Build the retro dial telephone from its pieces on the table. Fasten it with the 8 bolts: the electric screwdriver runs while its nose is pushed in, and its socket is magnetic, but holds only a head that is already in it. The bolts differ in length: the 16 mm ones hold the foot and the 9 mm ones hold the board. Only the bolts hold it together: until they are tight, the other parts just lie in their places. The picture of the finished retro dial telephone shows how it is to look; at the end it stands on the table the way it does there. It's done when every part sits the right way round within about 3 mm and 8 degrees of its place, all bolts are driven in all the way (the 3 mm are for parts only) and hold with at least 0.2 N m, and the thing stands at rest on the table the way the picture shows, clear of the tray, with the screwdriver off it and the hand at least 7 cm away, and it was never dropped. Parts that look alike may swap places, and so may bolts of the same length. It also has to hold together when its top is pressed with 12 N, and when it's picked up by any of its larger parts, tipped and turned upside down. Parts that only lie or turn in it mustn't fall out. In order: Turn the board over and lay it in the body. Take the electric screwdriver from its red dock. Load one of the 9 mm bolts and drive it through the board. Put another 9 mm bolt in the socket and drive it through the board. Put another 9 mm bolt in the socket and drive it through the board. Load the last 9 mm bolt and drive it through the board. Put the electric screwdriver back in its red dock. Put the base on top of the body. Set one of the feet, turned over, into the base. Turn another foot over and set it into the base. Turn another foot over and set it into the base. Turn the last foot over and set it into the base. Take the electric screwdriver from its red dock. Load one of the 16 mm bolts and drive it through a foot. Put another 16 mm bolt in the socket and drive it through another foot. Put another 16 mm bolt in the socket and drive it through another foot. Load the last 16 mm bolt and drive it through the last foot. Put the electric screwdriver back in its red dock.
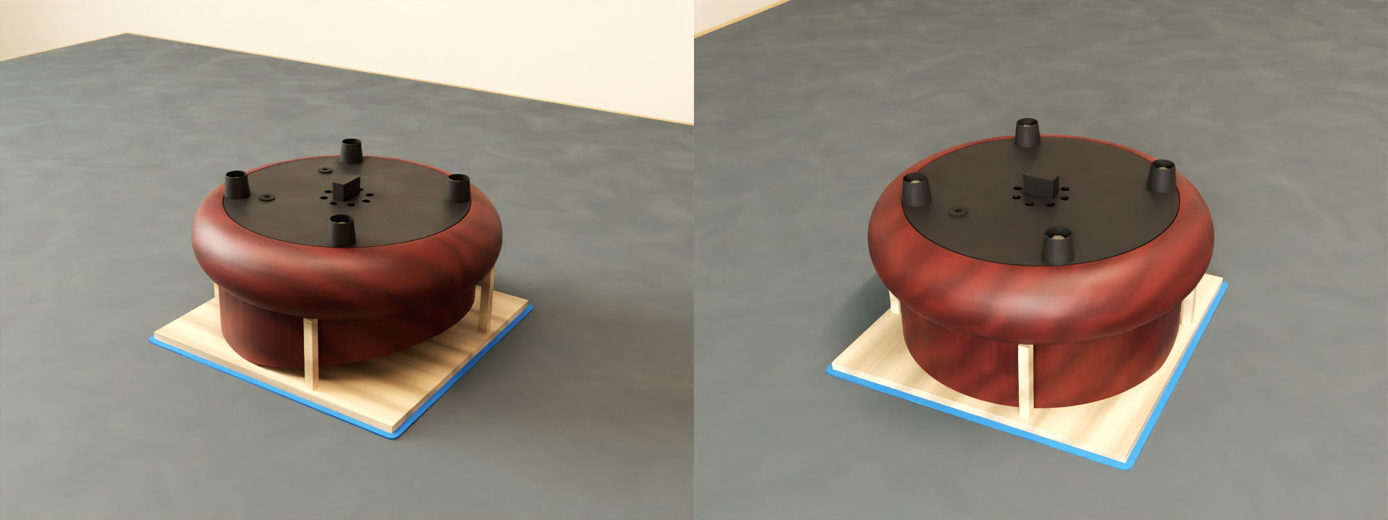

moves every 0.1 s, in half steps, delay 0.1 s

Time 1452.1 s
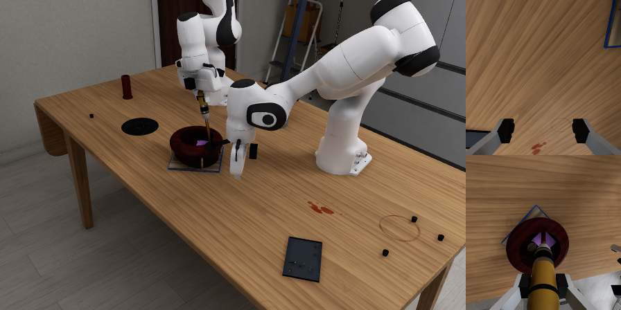C532 R479662597517598486564479427030e485550703 L511689529500600499514501599070e611577520

hold
hold
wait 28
R495502506506500505500
R495502506505500504500
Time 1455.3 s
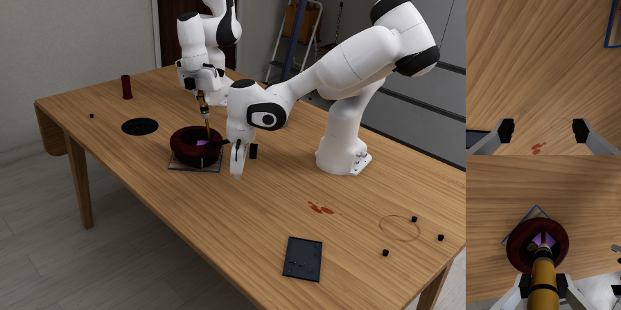C532 R479662597517598486565479427030e485550703 L511689529500600499514501599070e611577520

R495502506504500502500
R496502505504500502500
R496502505501500502500
R496502505501500502500
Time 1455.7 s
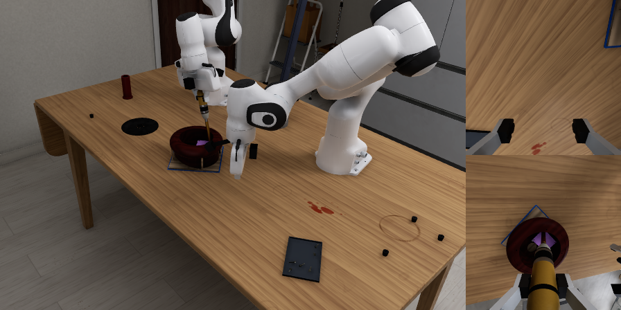C532 R478662598518597485564477427030e485550703 L511689529500600499514501599070e612577520

R496502505500500500500
R498502504500500500500
R498502504499500498500
hold
